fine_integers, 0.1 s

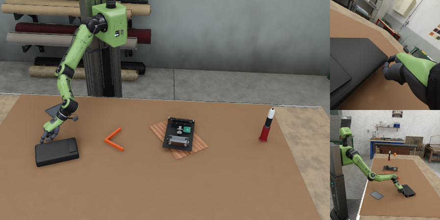R 406 -675 773, -2 -18 -98, -10 -98 18, 0, tips 33 78 94, 27 108 122, 5 40 64, -10 38 58. Base. Camera 1717 -1102 1953, -57 56 -60, 68 74 4
40621,-67543,77298,29602,-1553,-186,0,3256,7815,9446,2686,10831,12164,529,4027,6404,-974,3787,5826,0,0,0

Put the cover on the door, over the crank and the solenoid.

42121,-69129,77375,29639,-364,-93,0,3264,7748,9498,2940,11003,12100,525,4069,6418,-978,3814,5881,3,0,-1
